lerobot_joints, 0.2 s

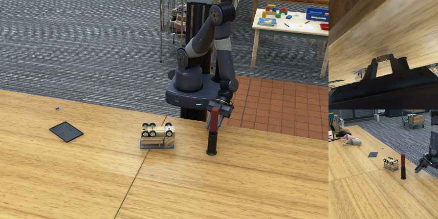R joints -51 41 118 -88 40 -32, 399 194 31, 65 -21 -73, 29 96 -2, 35. Torso joints 430. Base. Camera 2003 400 1120, -82 -23 -53, -27 96 1
{"j1.pos": -51.2, "j2.pos": 41.3, "j3.pos": 118.3, "j4.pos": -88.0, "j5.pos": 39.8, "j6.pos": -31.7, "grip.pos": 32, "t1.pos": 430.0, "forward.pos": 0.0, "left.pos": 0.0, "turn_left.pos": 0.0}

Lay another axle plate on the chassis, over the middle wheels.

{"j1.pos": -58.1, "j2.pos": 50.3, "j3.pos": 118.5, "j4.pos": -97.5, "j5.pos": 55.2, "j6.pos": -13.4, "grip.pos": 0, "t1.pos": 430.0, "forward.pos": 0.0, "left.pos": -0.1, "turn_left.pos": 0.0}
